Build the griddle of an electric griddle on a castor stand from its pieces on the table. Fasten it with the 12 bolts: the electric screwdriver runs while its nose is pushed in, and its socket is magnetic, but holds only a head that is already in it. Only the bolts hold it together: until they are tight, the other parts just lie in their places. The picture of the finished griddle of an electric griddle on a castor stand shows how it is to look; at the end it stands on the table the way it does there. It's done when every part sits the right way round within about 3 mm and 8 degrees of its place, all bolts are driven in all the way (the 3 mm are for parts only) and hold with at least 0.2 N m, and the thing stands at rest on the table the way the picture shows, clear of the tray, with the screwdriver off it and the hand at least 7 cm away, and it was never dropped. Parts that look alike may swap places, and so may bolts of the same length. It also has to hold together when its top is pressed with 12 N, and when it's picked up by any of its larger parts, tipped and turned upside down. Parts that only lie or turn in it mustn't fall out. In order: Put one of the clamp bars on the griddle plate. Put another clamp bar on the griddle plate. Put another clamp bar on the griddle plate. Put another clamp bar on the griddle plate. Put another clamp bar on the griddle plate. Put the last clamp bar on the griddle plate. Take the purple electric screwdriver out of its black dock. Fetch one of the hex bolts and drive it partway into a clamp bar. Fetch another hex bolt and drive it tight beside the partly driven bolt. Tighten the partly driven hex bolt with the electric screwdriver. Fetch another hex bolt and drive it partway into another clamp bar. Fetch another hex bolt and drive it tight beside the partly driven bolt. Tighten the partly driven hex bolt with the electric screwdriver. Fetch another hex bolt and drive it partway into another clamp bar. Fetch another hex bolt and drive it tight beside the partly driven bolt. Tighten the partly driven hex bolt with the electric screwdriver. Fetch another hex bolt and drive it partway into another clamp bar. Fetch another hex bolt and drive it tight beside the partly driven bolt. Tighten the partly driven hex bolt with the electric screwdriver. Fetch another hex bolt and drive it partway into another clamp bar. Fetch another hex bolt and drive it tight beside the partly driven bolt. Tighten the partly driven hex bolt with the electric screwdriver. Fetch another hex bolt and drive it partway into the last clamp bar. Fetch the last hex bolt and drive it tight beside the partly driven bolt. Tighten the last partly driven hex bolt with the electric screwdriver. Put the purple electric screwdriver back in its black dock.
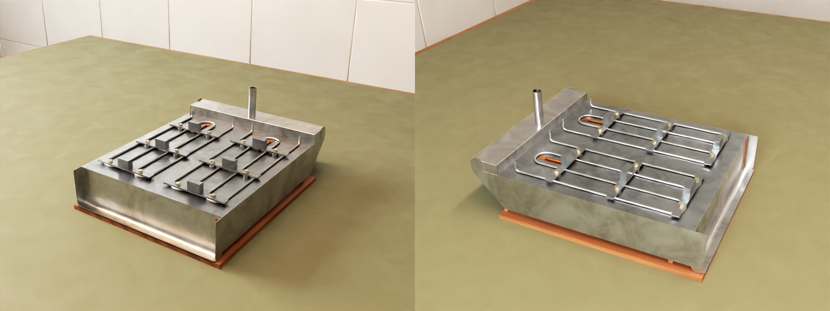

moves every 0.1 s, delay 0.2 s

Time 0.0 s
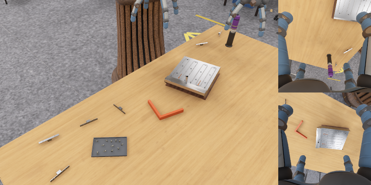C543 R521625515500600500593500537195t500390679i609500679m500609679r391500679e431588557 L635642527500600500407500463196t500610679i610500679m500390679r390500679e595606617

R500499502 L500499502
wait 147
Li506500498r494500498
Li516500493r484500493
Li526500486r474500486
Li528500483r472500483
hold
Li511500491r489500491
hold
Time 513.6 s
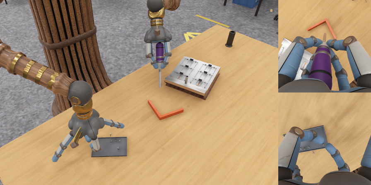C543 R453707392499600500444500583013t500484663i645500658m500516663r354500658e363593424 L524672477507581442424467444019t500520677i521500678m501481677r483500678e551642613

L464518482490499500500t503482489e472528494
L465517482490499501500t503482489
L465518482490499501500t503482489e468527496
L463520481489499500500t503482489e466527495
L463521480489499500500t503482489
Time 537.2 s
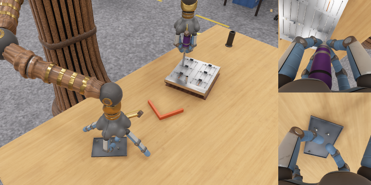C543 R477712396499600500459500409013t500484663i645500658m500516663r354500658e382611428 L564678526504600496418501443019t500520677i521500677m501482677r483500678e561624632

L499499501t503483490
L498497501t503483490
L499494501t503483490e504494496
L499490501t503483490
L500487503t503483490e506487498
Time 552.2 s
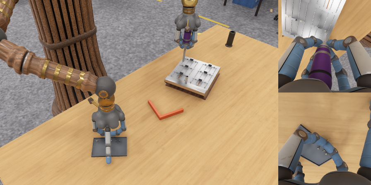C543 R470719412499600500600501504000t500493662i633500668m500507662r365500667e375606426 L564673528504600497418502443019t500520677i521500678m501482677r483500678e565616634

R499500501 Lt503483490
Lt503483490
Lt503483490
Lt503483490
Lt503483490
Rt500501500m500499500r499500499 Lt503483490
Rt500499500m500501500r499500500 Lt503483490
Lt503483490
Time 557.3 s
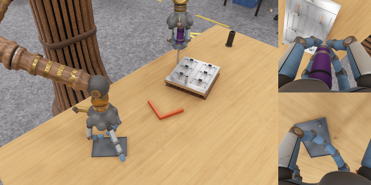C543 R465711405500600500578500562012t500484662i646500657m500516662r354500658e371598424 L552669518506598483419494441019t500520677i521500678m501482677r483500678e563621631

R489495490499464500500e498493499 L463502470487498500500t503483490e489523485
R489495490499464500500 L463504470487498500500t503483490
R489494489500463500500 L463506470487499500500t503483490e485526485
R489494489500462500500 L463509470487499500500t503483490
R489494490500463500500e498495499 L463510470487498500500t503483490e481528486
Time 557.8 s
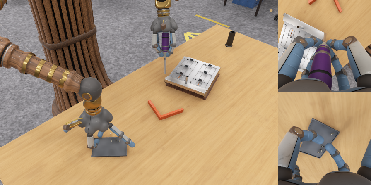C543 R459709399499600500519500598012t500484662i646500657m500516662r354500658e367594423 L532670500507592462422481441019t500520677i521500678m501482677r483500678e557633623

R490495491500465500500 L464511472488498500500t503483490r520499488
R492495492500470500500 L466512473488499500500t503483490e478527488
R494496495500479500500 L465514472487499500500t503483490i468501478e476528490
R496497497499488500500 L464516472487499501500t503483490
L464517472487499501500t503483490e469530491
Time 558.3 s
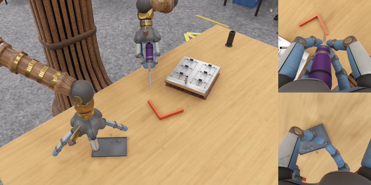C543 R453707393499600500453499589012t500484662i646500657m500516662r354500658e364591423 L512676483508581442424468444019t500520677i521500678m501482677r483500678e547648615

L464518472487499500500t503483490i467501477e468528492
L466520473487499500500t503483490e467527493
R501499502500500500500 L467521474488499501500t503483490
L469521476489499501500t503483490i468502478e465524495
R500498501 L470521477489499501500t503483490
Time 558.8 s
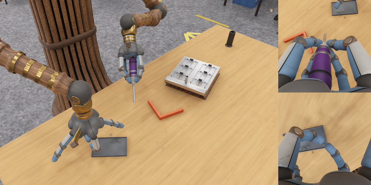C543 R452707392499600500444500583012t500484662i646500657m500516662r354500658e363591423 L493686465508566425425455451019t500520677i521500678m500481677r483500678e530664610

L471521477488499500500t503483490e464520496
L471522479489500500500t503483490e459521497
L473522481490500501500t503483490e445525502
L477521484492499501500t503483490e439524505
L483518489494500500500t503483490e447518504
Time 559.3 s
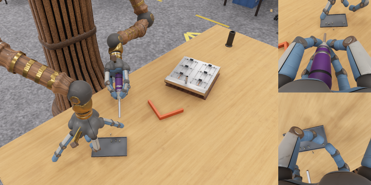C543 R452706392499600500444500583012t500484662i646500657m500516662r354500658e363591423 L476697451509550414427444460019t500520677i521500678m500481677r483500678e509676608

L489514494496500500500t503483490e461511503
L496510499t503483490e476506502
L499505501t503483490
L501502502t503483490
Lt503483490
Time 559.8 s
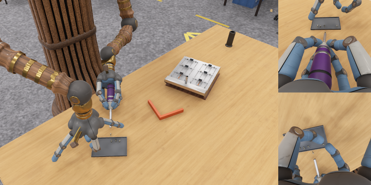C543 R452706392499600500444500583012t500484662i646500657m500516662r354500658e364591423 L468706445508542410428440465019t500520677i521500678m500481677r483500678e485684610

Lt503483490
Lt503483490
Lt503483490
Lt503483490
Lt503483490
Lt503483490
Lt503483490
Lt503483490
Lt503483490
Lt503483490
Lt503483490
Lt503483490
Lt503483490
Lt503483490
Lt503483490
Lt503483490
L500498501500500499500t503483490e494501499
L499499500501501495500t503483490e487502498
L497500498501501492500t503483490e480503496
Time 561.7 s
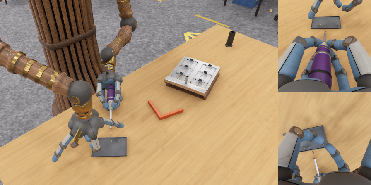C543 R452706392499600500444500583012t500484662i646500657m500516662r354500658e364591423 L468707445509542410428440465019t500520677i521500678m500481677r483500678e485685610

L495501497501502489500t503483490e475504495
L495502496501502488500t503483490
L497502496501501491500t503483490i467502477
L498501498500500495500t503483490
L500500499500500498500t503483490
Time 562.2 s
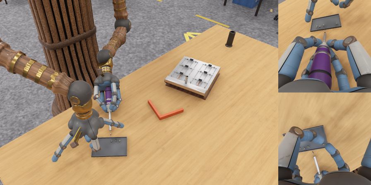C543 R452706392499600500444500583012t500484662i646500657m500516662r354500658e364591423 L466708442513541410418454467019t500520677i521500678m500481677r483500678e476686609

L501500499t503483490i468502478
L500500499t503483490
L500500499t503483490
L501500500t503483490i467502477
L500499501t503483490
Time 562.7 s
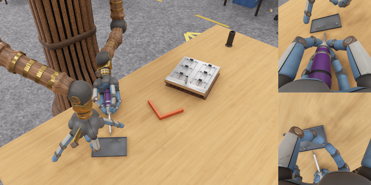C543 R453706392499600500444500583012t500484662i646500657m500516662r354500658e364591423 L466709440514541410416456467019t500520677i521500678m500481677r483500678e469687607

L501499500t503483490i468502478
L500499500t503483490
L499499500t503483490
L500499500t503483490
L500499500t503483490
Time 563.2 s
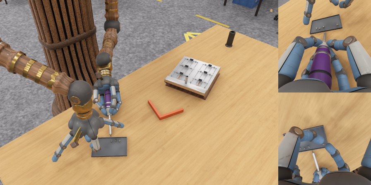C543 R452706392499600500444500583012t500484662i646500657m500516662r354500658e364591423 L467709438514541410416456467019t500520677i522500678m501482677r483500678e459687606

L500498500t503483490
L501498500t503483490
Lt503483490i467502477
L499499502t503483490
L500499501t503483490i468502478
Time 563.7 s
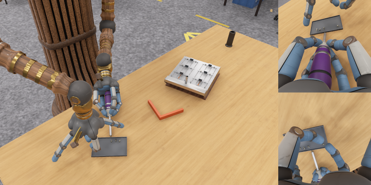C543 R452707392499600500444500583012t500484662i646500657m500516662r354500658e364591423 L467709436514541410416456467019t500520677i521500678m501481677r483500678e451686604

Lt503483490
L500498502501501498500t503483490
L499499502501504492500t503483490
L499499502501504492500t503483490
L499499502500500502500t503483490
